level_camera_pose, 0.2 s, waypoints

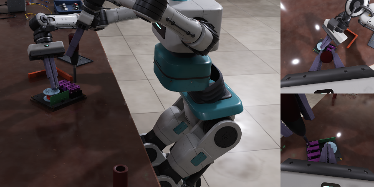R -289 697 1551, 30 74 -60, -89 0 -45, 2. L -232 570 1585, -42 91 2, 4 0 100, 37. Base. Camera 758, 2 42 91, 100 -4 0
R428674638530574440411500455002 L442643646458591502504500600037 B500500500

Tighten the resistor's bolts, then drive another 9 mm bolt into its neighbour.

R428676638530575441411500455000 L442646648458591502504500600026
